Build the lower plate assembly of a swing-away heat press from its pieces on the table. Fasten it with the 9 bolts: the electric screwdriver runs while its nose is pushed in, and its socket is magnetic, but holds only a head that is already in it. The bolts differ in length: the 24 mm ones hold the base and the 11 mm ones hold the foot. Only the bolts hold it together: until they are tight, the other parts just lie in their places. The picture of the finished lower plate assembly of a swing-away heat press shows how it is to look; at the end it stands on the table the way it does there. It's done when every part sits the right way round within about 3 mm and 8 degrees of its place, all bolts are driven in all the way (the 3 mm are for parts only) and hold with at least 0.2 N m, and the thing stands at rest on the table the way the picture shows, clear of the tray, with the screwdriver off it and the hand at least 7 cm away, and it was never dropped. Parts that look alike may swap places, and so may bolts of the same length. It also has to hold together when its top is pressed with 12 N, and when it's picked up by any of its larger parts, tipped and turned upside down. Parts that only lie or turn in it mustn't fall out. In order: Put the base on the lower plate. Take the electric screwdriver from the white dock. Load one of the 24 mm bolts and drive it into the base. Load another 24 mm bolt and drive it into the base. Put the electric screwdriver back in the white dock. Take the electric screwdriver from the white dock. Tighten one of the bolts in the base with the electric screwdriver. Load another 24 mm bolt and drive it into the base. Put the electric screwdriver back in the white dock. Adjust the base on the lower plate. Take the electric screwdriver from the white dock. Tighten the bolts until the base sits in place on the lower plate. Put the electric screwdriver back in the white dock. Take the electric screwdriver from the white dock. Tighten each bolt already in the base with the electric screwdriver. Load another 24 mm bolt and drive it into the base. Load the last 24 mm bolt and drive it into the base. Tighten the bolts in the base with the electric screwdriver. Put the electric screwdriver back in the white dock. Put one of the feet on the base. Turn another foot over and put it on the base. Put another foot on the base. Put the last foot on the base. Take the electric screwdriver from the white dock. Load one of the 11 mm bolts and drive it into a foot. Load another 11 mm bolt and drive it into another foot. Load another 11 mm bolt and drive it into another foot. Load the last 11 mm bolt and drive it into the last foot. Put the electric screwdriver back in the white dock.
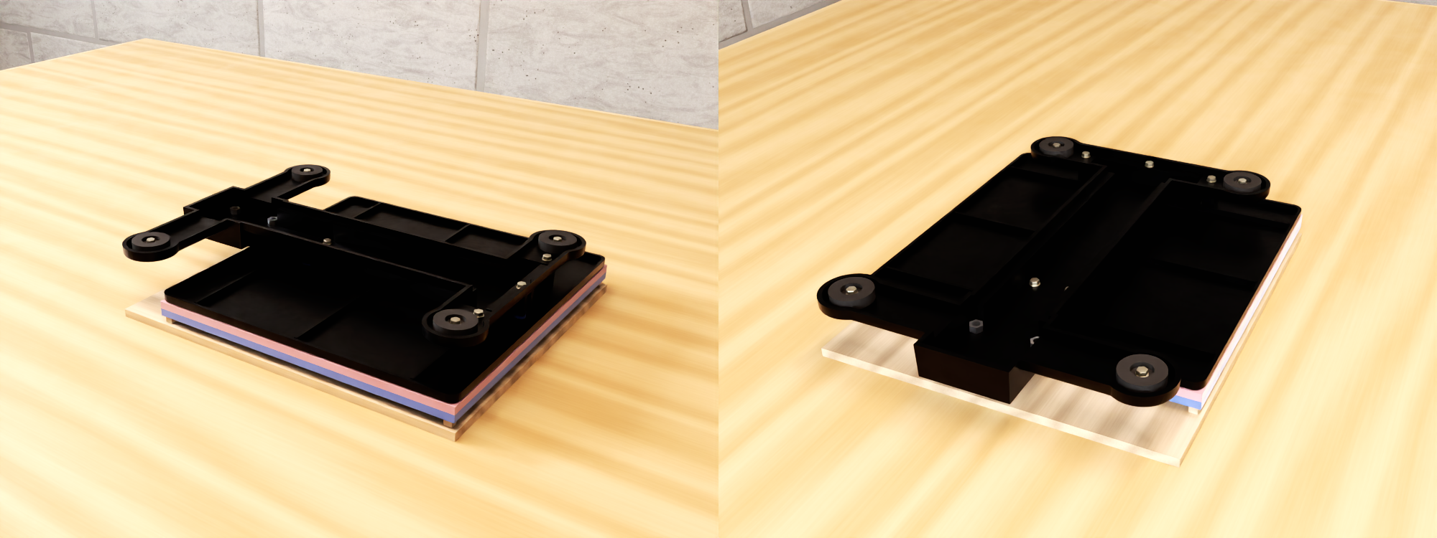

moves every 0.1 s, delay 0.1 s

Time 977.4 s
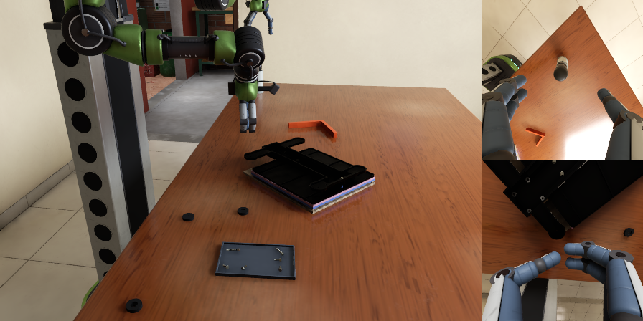C525 R500596503500600495507495400005t500489629i512511630m488511630e416526475 L516560712499600500583501556109t500564646i512438647m488437647e472516623

hold
hold
hold
hold
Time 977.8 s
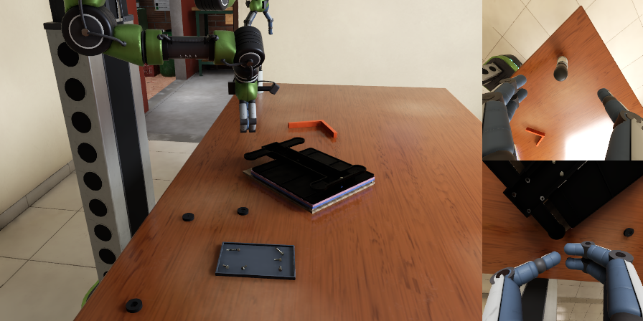C525 R500596503500600495507495400005t500489629i512511630m488511630e416526475 L516560712499600500583501556109t500564646i512438647m488437647e472517623

hold
hold
hold
hold
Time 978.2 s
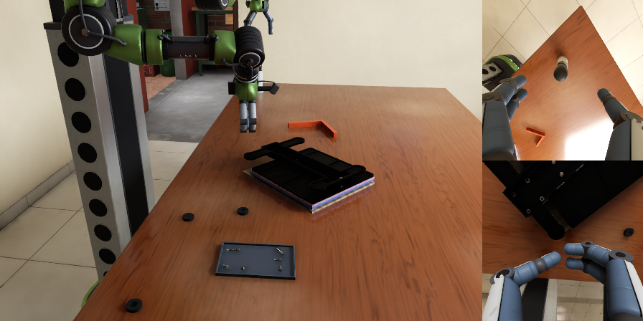C525 R500596503500600495507495400005t500489629i512511630m488511630e416526475 L516560712499600500583501556109t500564646i512438647m488437647e472517623

hold
hold
hold
hold
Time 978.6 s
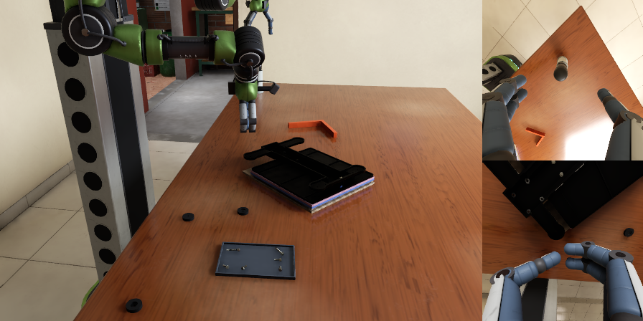C525 R500596503500600495507495400005t500489629i512511630m488511630e416526475 L516560712499600500583501556109t500564646i512438647m488437647e472517623

hold
hold
hold
hold
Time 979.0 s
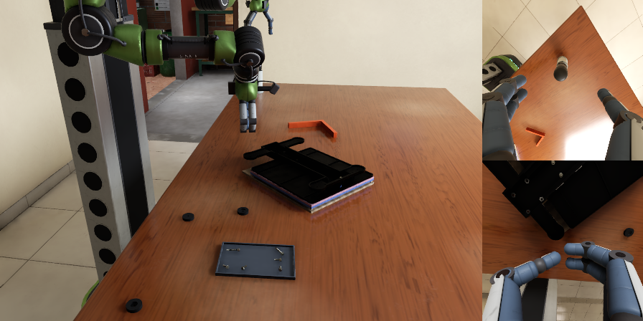C525 R500596503500600495507495400005t500489629i512511630m488511630e416526475 L516560712499600500583501556109t500564646i512438647m488437647e472517623

hold
hold
hold
hold
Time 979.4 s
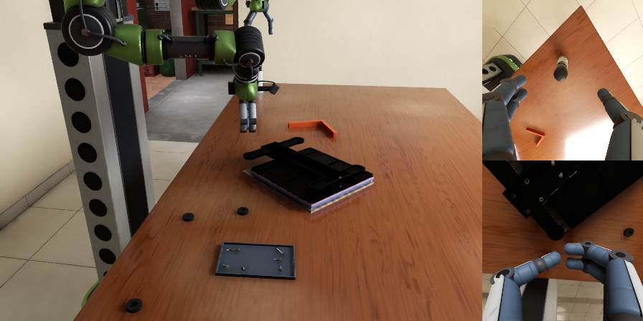C525 R500596503500600495507495400005t500489629i512511630m488511630e416526475 L516560712499600500583501556109t500564646i512438647m488437647e472517623

hold
hold
hold
hold
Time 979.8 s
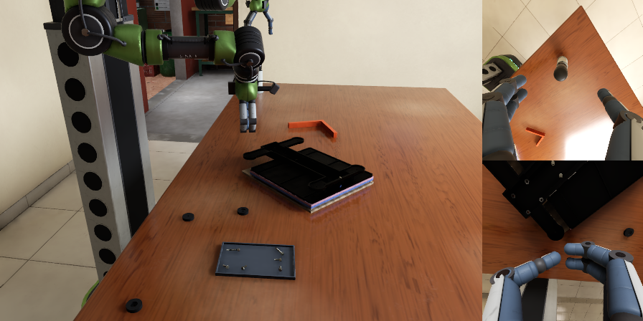C525 R500596503500600495507495400005t500489629i512511630m488511630e416526475 L516560712499600500583501556109t500564646i512438647m488437647e472517623

hold
hold
hold
hold
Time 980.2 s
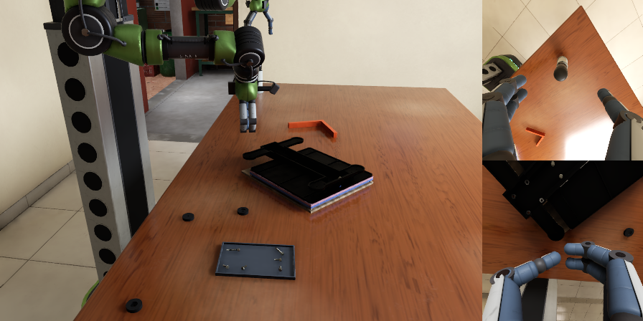C525 R500596503500600495507495400005t500489629i512511630m488511630e416526475 L516560712499600500583501556109t500564646i512438647m488437647e472517623

hold
hold
hold
hold
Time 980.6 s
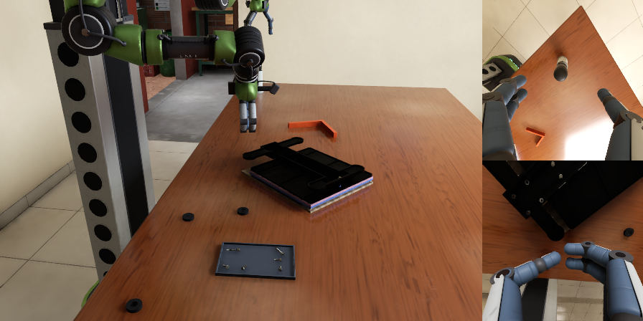C525 R500596503500600495507495400005t500489629i512511630m488511630e416526475 L516560712499600500583501556109t500564646i512438647m488437647e472517623

hold
hold
hold
hold
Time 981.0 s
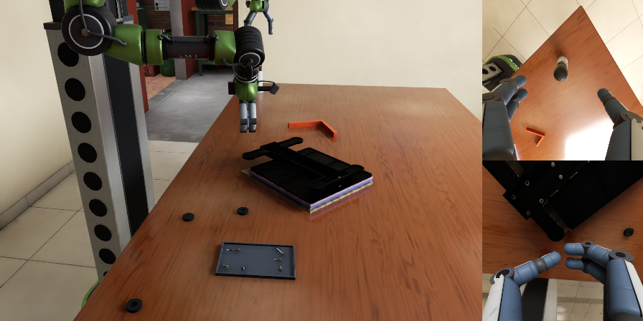C525 R500596503500600495507495400005t500489629i512511630m488511630e416526475 L516560712499600500583501556109t500564646i512438647m488437647e472517623

hold
hold
hold
hold
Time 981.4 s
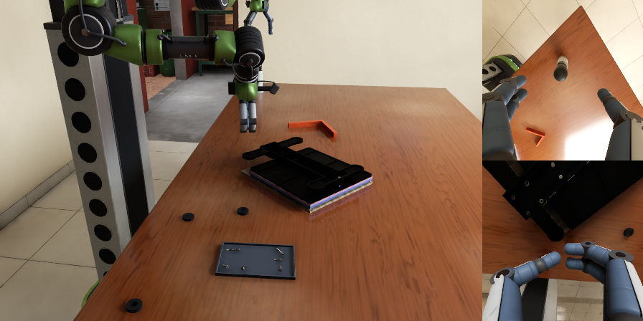C525 R500596503500600495507495400005t500489629i512511630m488511630e416526475 L516560712499600500583501556109t500564646i512438647m488437647e472517623

hold
hold
hold
hold
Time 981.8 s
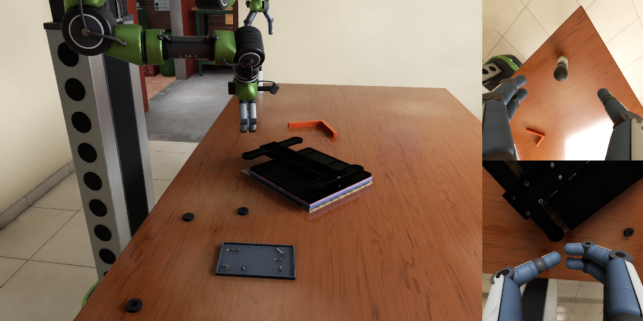C525 R500596503500600495507495400005t500489629i512511630m488511630e416526475 L516560712499600500583501556109t500564646i512438647m488437647e472517623

hold
hold
hold
hold
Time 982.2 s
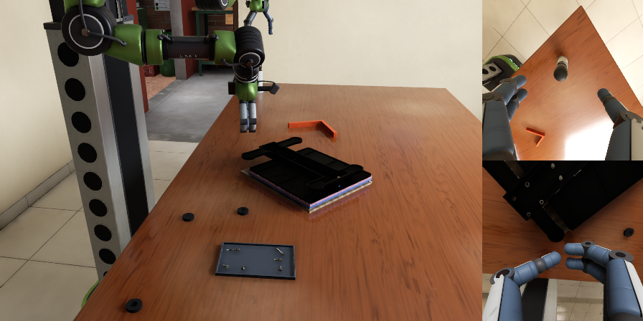C525 R500596503500600495507495400005t500489629i512511630m488511630e416526475 L516560712499600500583501556109t500564646i512438647m488437647e472517623

hold
hold
hold
hold
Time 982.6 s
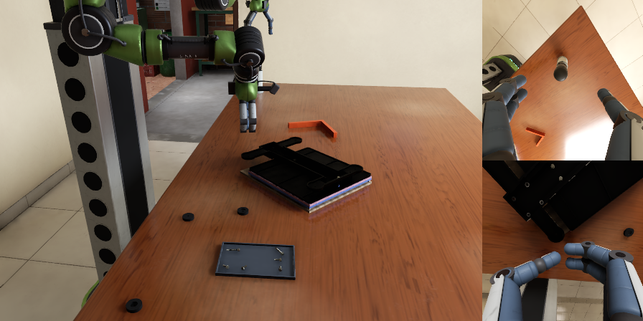C525 R500596503500600495507495400005t500489629i512511630m488511630e416526475 L516560712499600500583501556109t500564646i512438647m488437647e472517623

hold
hold
hold
hold
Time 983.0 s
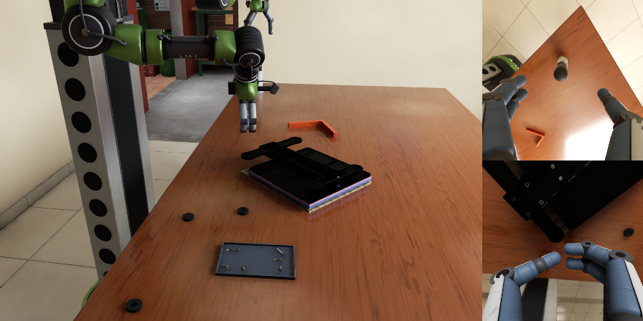C525 R500596503500600495507495400005t500489629i512511630m488511630e416526475 L516560712499600500583501556109t500564646i512438647m488437647e472517623

hold
hold
hold
hold
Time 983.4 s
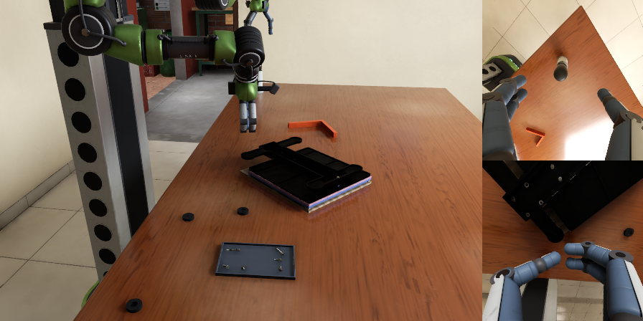C525 R500596503500600495507495400005t500489629i512511630m488511630e416526475 L516560712499600500583501556109t500564646i512438647m488437647e472517623

hold
hold
hold
hold
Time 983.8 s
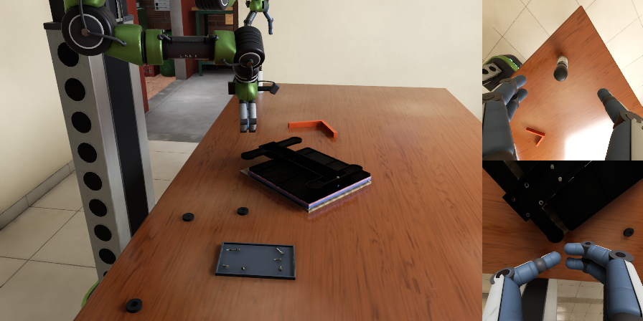C525 R500596503500600495507495400005t500489629i512511630m488511630e416526475 L516560712499600500583501556109t500564646i512438647m488437647e472517623

hold
hold
R499501500t500505497i500496498m500496498
R499503500t500512492i500490495m500490495
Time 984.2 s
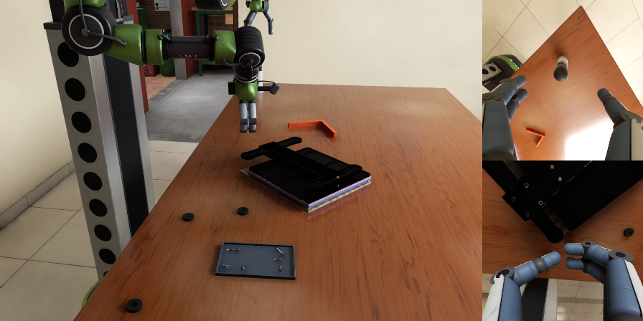C525 R500596503500600495507495400003t500490628i512510630m488510630e416526475 L516560712499600500583501556109t500564646i512438647m488437647e472517623

R499505501t500517487i500486492m500486492
R499506501t500515489i500487493m500487493
R499507501t500511493i500489495m500489495
R499507501
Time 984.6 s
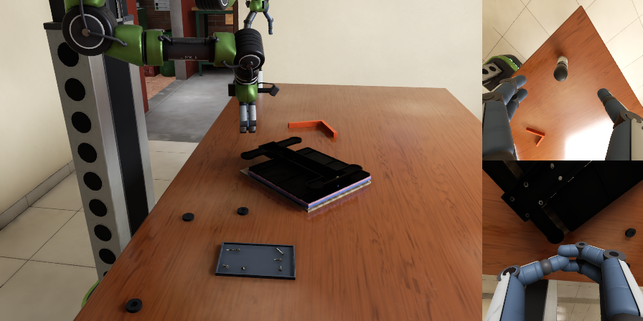C525 R500598503500600495507495400000t500499622i512502626m488502626e417526475 L516560712499600500583501556109t500564646i512438647m488437647e472517623

R498508501t500510494i500490495m500490495
R498507502t500511493i500489494m500489494
R498508502
R499507502t500512491i500489493m500489493
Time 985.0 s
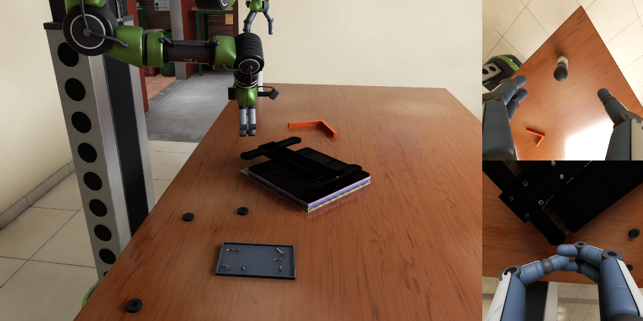C525 R500600504500600495507495400000t500500624i512501627m488501627e417526475 L516560712499600500583501556109t500564646i512438647m488437647e472517623

R499508501t500512491i500488493m500488493
R499507501
R499507501t500511493i500489494m500490494
R498507502t500508496i500492496m500492496
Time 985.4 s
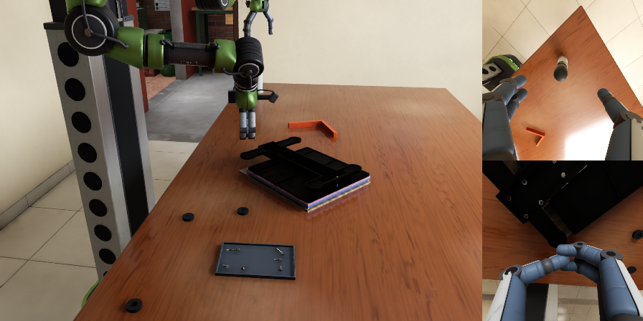C525 R500602505500600495507495400000t500500624i512501628m488501628e418526475 L516560712499600500583501556109t500564646i512438647m488437647e472517623

R498508502t500506497i500494497m500494497
R498508502t500502500i500497499m500497499
R499508501t500500502i500499500m500499500
R499507501t500499502i500499500m500499500
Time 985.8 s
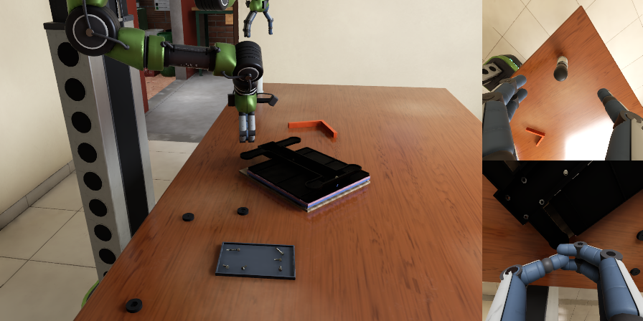C525 R499605505500600495507495400000t500499626i512502630m488502630e418526475 L516560712499600500583501556109t500564646i512438647m488437647e472517623

R499507501t500497502i500501500m500501500
R498507501t500496502i500502500m500502500
R498507502t500498502i500501500m500501500
R498507502t500504498i500496497m500496497
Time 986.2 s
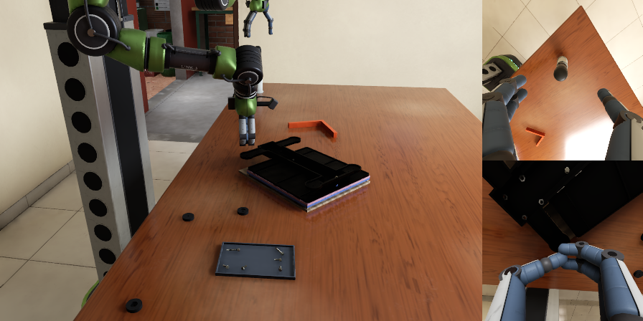C525 R499607506500600495507495400000t500497627i512504631m488504631e419526475 L516560712499600500583501556109t500564646i512438647m488437647e472517623

R499507502t500506497i500494496m500493496
R499507501t500502499i500496498m500496498
R499508501t500498502i500500499m500500499
R499507501t500496503i500501500m500501500
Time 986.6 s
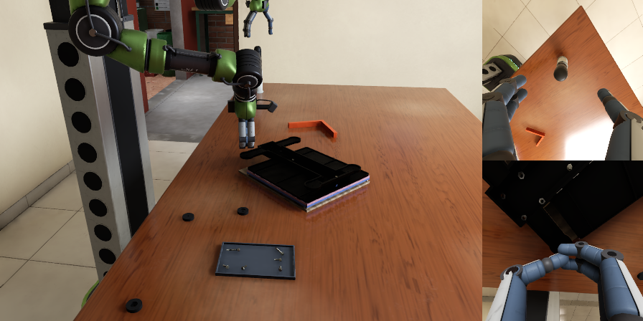C525 R499609506500600495507495400000t500499627i512503630m488503630e419526475 L516560712499600500583501556109t500564646i512438647m488437647e472517623

R499507501t500498501i500500499m500500499
R499507500t500502499i500496498m500496498
R499507500t500504498i500495497m500495497
R499506499t500504498i500495497m500495497
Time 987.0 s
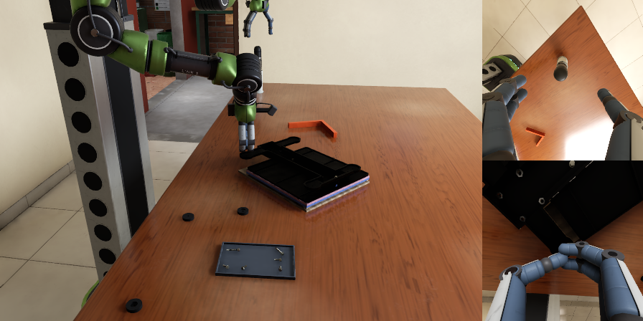C525 R499612507500600495507495400000t500498627i512503630m488503630e420526476 L516560712499600500583501556109t500564646i512438647m488437647e472517623

R499506499t500499501i500499499m500499499
R499506499t500498502i500500499m500500499
R499506500t500498501i500499499m500499499
R499506500t500502499i500496498m500496498
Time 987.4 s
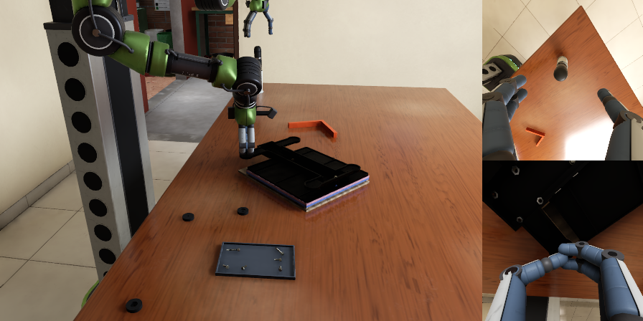C525 R499614507500600495507495400000t500498627i512503630m488503630e421526476 L516560712499600500583501556109t500564646i512438647m488437647e472517623

R499506500t500503498i500495497m500495497
R499506499
R499506499t500501500i500498498m500498498
R499505499t500495504i500503502m500503502
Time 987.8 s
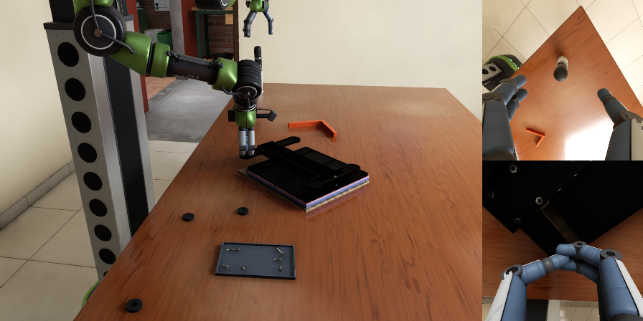C525 R499616507501600495507495400000t500500626i512500628m488500628e422526476 L516560712499600500583501556109t500564646i512438647m488437647e472516623

R498505499
Rt500496503i500503502m500504503
R497505498t500501499i500501500m500501501
Rt500507495i500497498m500497498
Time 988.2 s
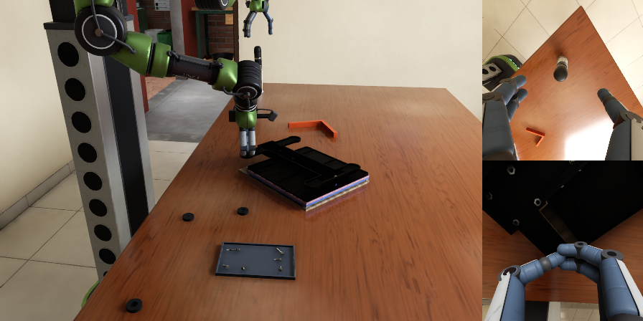C525 R500616507501600495507495400000t500496629i512502629m488502629e422526476 L516560713499600500583501556109t500564646i512438647m488437647e472516623

R500500499500500500500t500510493i500494496m500495496
Rt500506496i500496498m500497498
Rt500499501i500501501m500501501
Rt500495504i500504503m500504503
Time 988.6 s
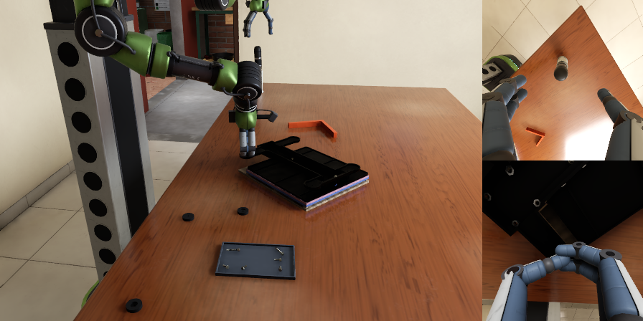C525 R500616507501600495507495400000t500500626i512500628m488500628e422526476 L516560712499600500583501556109t500564646i512438647m488437647e472517623

hold
Rt500498502i500502502m500502502
R499500499t500500499i500500501m500500501
Rt500501499
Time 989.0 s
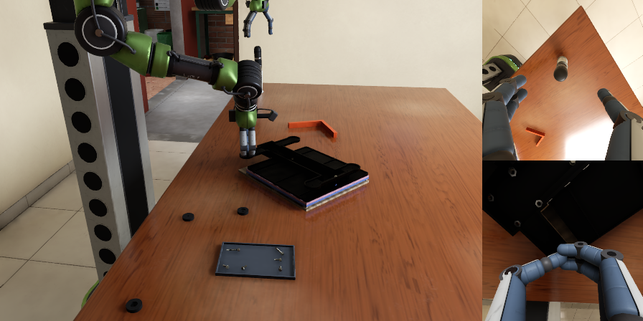C525 R500616507501600495507495400000t500497628i512502629m488502630e422526476 L516560713499600500583501556109t500564646i512438647m488437647e472517623

Rt500499500i500501500m500501500
Rt500500501i500501500m500501500
Rt500501500m500500499
Rt500504497i500498499m500498498
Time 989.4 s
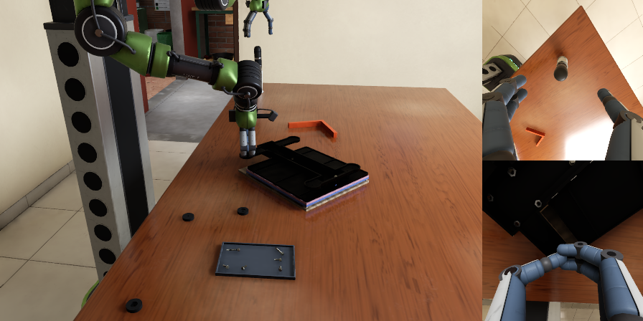C525 R500616507501600495507495400000t500497628i512502629m488502629e422526476 L516560712499600500583501556109t500564646i512438647m488437647e472517623

Rt500501499i500499500m500499500
Rt500501499m500499500
hold
Rt500499501i500501501m500501501
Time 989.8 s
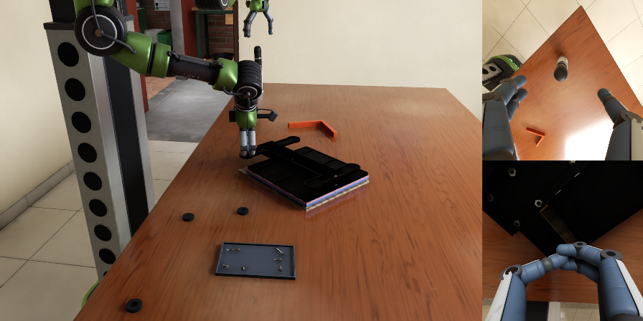C525 R500616507501600495507495400000t500499627i512501629m488501629e422526476 L516560712499600500583501556109t500564646i512438647m488437647e472517623

Rt500498501i500502501
hold
hold
Rt500502499i500499500m500499500
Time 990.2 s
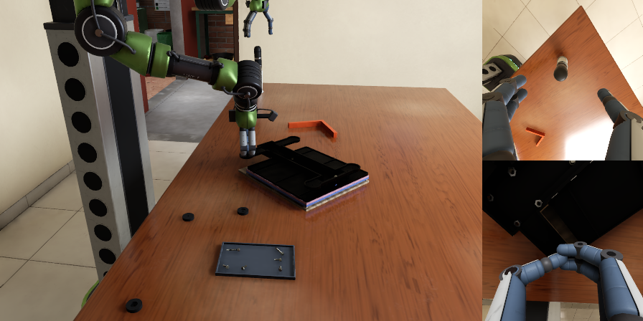C525 R500616507501600495507495400000t500497628i512501629m488501629e422526476 L516560712499600500583501556109t500564646i512438647m488437647e472517623

Rt500503498i500498499m500498499
Rt500502499i500499499m500499499
Rt500497502i500503501m500503501
Ri500503502
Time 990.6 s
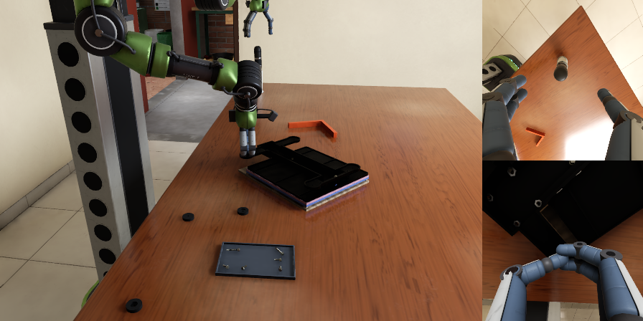C525 R500616507501600495507495400000t500499627i512501628m488501629e422526476 L516560712499600500583501556109t500564646i512438647m488437647e472517623

Rt500499501i500501501m500501501
Rt500505497i500497499m500496498
Ri500496498
Rt500499500i500500501m500499500
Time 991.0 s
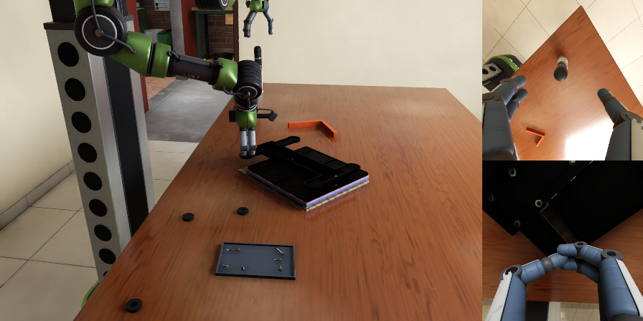C525 R500616507501600495507495400000t500499627i512501629m488501629e422526476 L516560712499600500583501556109t500564646i512438647m488437647e472517623

Rt500495503i500504502m500504502
Ri500504502m500504502
Rt500498501i500503501m500503501
Rt500504497i500498498m500497498
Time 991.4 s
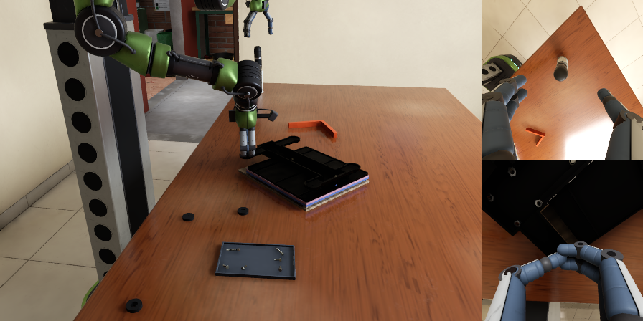C525 R500616507501600495507495400000t500496628i512502629m488503630e422526476 L516560712499600500583501556109t500564646i512438647m488437647e472517623

R499498499t500508495i500495497m500494497
R499496499t500508494i500494497m500493496
R499491499t500501500i500499500m500499500
R499486499t500494504i500504503m500504503
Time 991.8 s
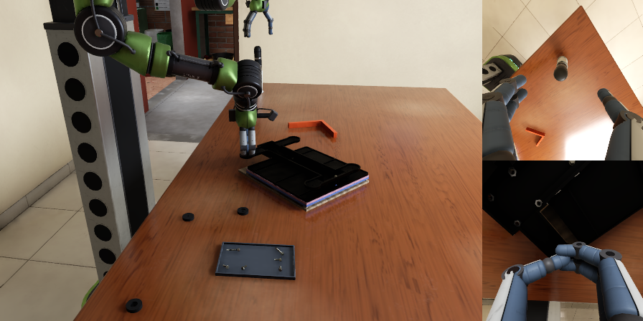C525 R500615507501600495507495400000t500501625i512499628m488499628e422526476 L516560712499600500583501556109t500564646i512438647m488437647e472517623

R499481500m500505503
R498477500
R499476500
R499477499t500498501i500501500m500501500
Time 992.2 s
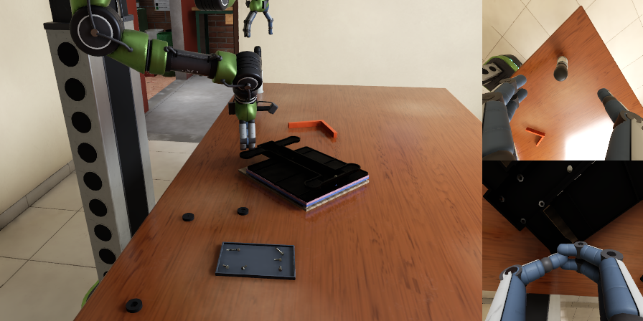C525 R500610507501600495507495400000t500498628i512502630m488502630e420526475 L516560712499600500583501556109t500564646i512438647m488437647e472517623

R500482499t500501500i500500499m500499499
R499487499t500502499i500498499m500498499
R499492499m500498499
Rt500498501i500501500m500500499
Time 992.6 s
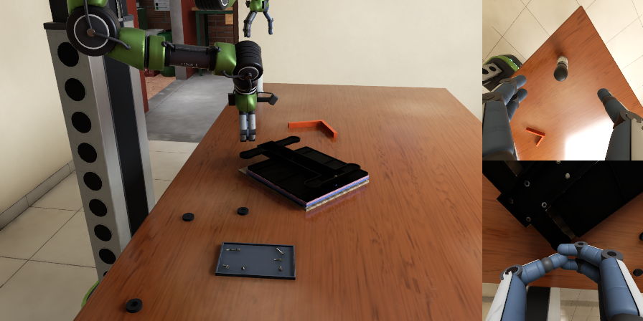C525 R500604507502600495507495400000t500499627i512502630m488502630e418526475 L516560712499600500583501556109t500564646i512438647m488437647e472517623

Rt500496502i500502501m500502501
Rt500497502m500501501
Rt500503498i500497498m500497498
Rt500505497m500496497
Rt500502499i500498499m500498499
Rt500500501i500499500m500499500
Rt500499501i500501500m500499500
Rt500496502i500502501m500502501
hold
Rt500499500i500499499m500500499
Rt500505497i500496497m500496497
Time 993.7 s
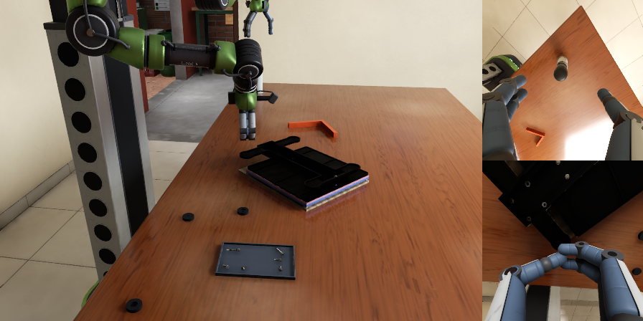C525 R500603507501600495507495400000t500496628i512503630m488503631e418526475 L516560712499600500583501556109t500564646i512438647m488437647e472517623

Rt500507495i500494496m500494496
Ri500495497
Rt500502499i500498499m500497499
Rt500501500m500498499
hold
Rt500500501i500499500m500499499
Ri500500501m500500499
Rt500499501i500501500m500501500
Rt500498501i500502500
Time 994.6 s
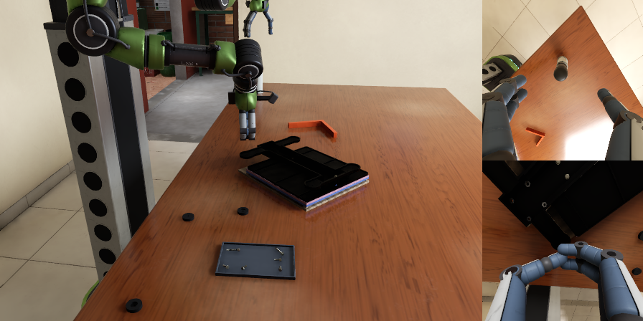C525 R500603507501600495507495400000t500497628i512503630m488503630e418526475 L516560712499600500583501556109t500564646i512438647m488437647e472517623

Ri500501500
Rt500503498i500497498m500497498
Rt500505496i500495497m500495497
hold
Rt500502499i500498499m500497499
Rt500502499i500498499m500497499
Rm500498499
Rt500500501i500499500m500499499
Ri500499500
Rt500499501i500501500m500500499
Rt500497501i500502500m500501500
Rt500498501i500501500
Rt500504498i500496498m500496498
Rt500508495i500493496m500493496
Rt500504497i500496497m500496497
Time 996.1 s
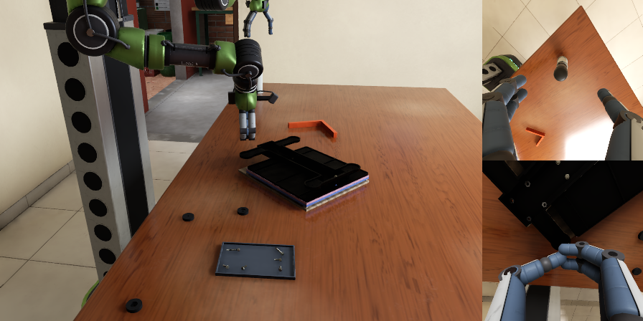C525 R500603507501600495507495400000t500498628i512503630m488503630e418526475 L516560712499600500583501556109t500564646i512438647m488437647e472517623

Rt500497502i500502501m500502501
Rt500496502m500502501
Rt500502499i500498499m500497499
Rt500505496i500495497m500495497
hold
Rt500501500i500498499m500498499
Rt500502499i500498498m500497498
Ri500498499
Rt500501499i500499499m500499499
Rt500502499i500498499m500498499
Rt500503498i500497498m500497498
Rt500504498
Rt500503498
hold
Rt500502499i500498499
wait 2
Rm500498499
Rt500501500
hold
Ri500499499m500499499
Rt500499500i500500499
hold
Rt500502498i500497498m500497498
Rt500507495i500494496m500494496
Rt500508494i500493496m500493495
Rt500506496i500495497m500495496
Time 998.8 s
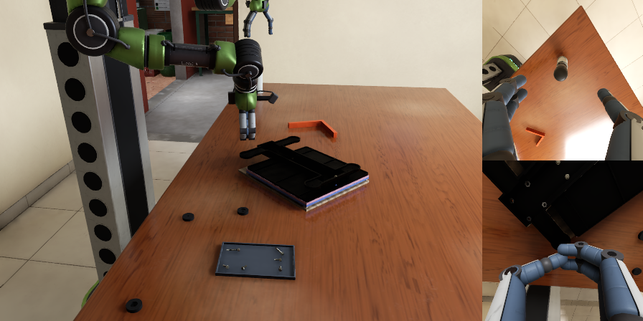C525 R500603507501600495507495400000t500498627i512502630m488502630e418526475 L516560712499600500583501556109t500564646i512438647m488437647e472517623

Rt500504498i500496498m500496498
Rm500496498
hold
Rt500502500i500498499m500498499
Rt500501500
Rt500501500i500499499m500499499
Rt500499501i500501500m500500499
Ri500500499m500499499
Rt500502499i500498499m500497499
Rt500504497i500496497m500496497
Rt500503498i500496498m500496498
Rt500501499i500498499m500498498
Rt500502499i500497499m500497498
hold
Rt500503498i500497498
Rt500502499
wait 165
R499499500 L499500499t500499500m500501500
R499497500 L499501499t500495501i500503501m500504501
R499493499 L499504499t500488502i500509502m500509502
R499489496500501500500 L498508499t500476502i500519502m500519502
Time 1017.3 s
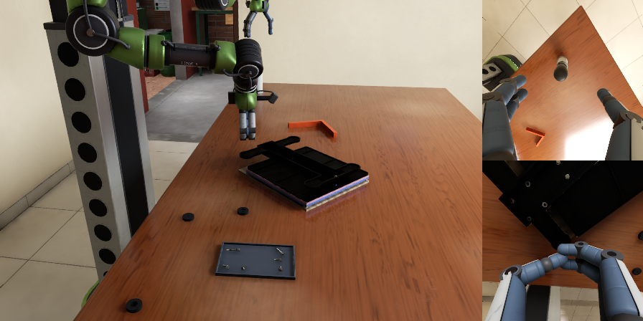C525 R500603507501600495507495400000t500498627i512502630m488503630e418526475 L516560712499600500583501556105t500561646i512439647m488439647e472517623

R498484491500503500500 L498511499t500475500i500520501m500520501
R496481483500506500500 L498513499t500470495i500524498m500525498
R494480472500509500500i500498499 L498513498t500478494i500519497m500519497
R492482459500514501500 L498512498t500520499i500487498m500487498
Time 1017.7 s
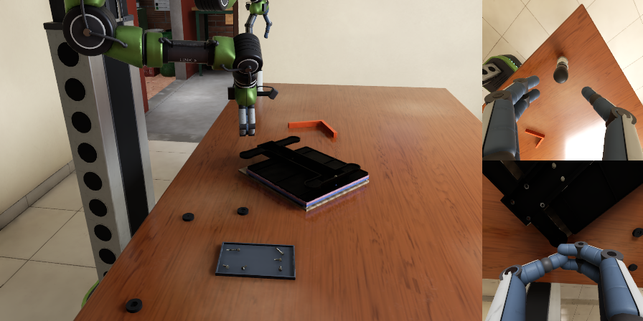C525 R499598504501600495503495400000t500498627i512502630m488503630e415526475 L516564712499600500583501556049t500530645i512464648m488464648e471517622

R490485447500518501500 L498509498
R489487438500522501500t500499500i500500499m500500499 L499505499500500499500
R488490433500525501500t500495501i500504500m500503500
R488490431500527501500t500491502i500507501m500507501 Lm500497500
